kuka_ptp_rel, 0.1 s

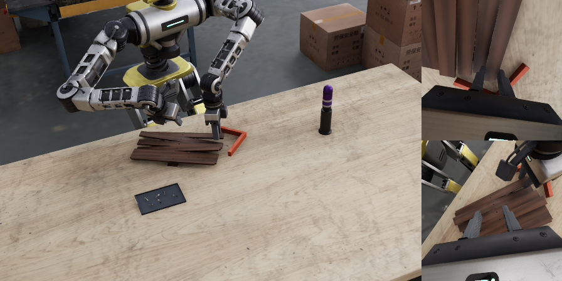R joints 53 59 -52 105 109 -93 102, 365 -205 130, -29 50 -82, 87 50 0, 46. L joints 102 -7 -126 80 109 -58 -59, 419 -58 34, 3 3 -100, -68 73 0, 27. Torso joints 354. Base. Camera 1706 -931 1139, -68 44 -59, 59 81 -7

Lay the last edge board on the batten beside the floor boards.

L: GRIP(37.4)
